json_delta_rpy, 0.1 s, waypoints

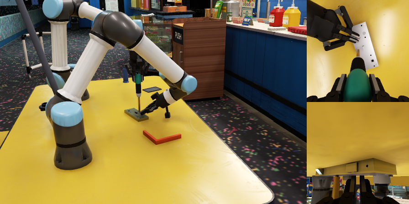R 422 -47 38, -76 37 -54, -44 -90 0, 5. L 403 5 214, 0 -1 -100, -100 0 0, 34. Camera 168 -1568 618, 19 93 -32, 98 -21 -3

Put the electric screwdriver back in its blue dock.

{"right": {"position": {"x": -0.3, "y": 0.0, "z": -3.3}, "rotation": {"roll": -0.4, "pitch": -0.9, "yaw": 0.4}, "grip": 0.09}, "left": {"position": {"x": -0.3, "y": 6.1, "z": 26.0}, "rotation": {"roll": 0.6, "pitch": 0.3, "yaw": 0.0}, "grip": 0.29}}
